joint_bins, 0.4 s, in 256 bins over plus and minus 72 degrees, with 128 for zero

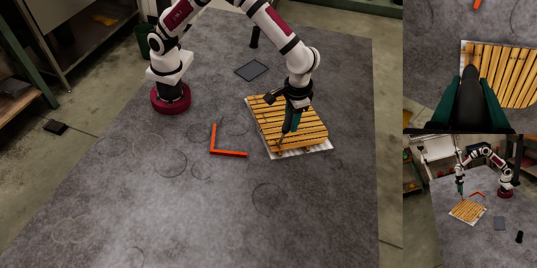R joints 14 35 85 -7 61 -70, 477 -85 160, 15 11 -98, -56 83 0, 34. Camera 403 -648 745, -23 56 -79, 93 38 0

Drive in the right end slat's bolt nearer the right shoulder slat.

129 127 129 129 129 126 78
